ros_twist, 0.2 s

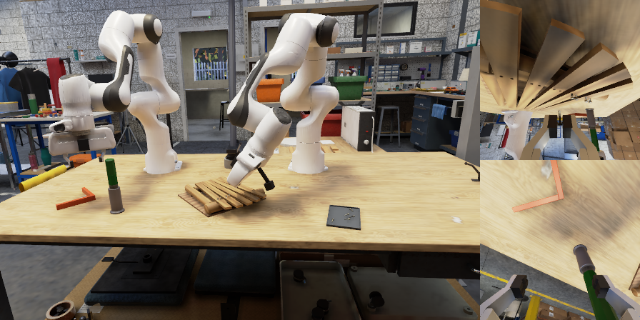R 521 -441 179, 1 0 -100, -56 83 0, 80. L 497 77 91, -18 -53 -83, 95 -31 -2, 6. Camera 1460 197 436, -96 -11 -26, -10 99 -4

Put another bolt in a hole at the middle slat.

right_twist: {linear: {x: 0.000, y: 0.000, z: 0.000}, angular: {x: 0.00, y: 0.00, z: 0.00}}
right_gripper: {position: 0.080}
left_twist: {linear: {x: -0.004, y: -0.010, z: 0.002}, angular: {x: -0.02, y: -0.03, z: -0.12}}
left_gripper: {position: 0.000}
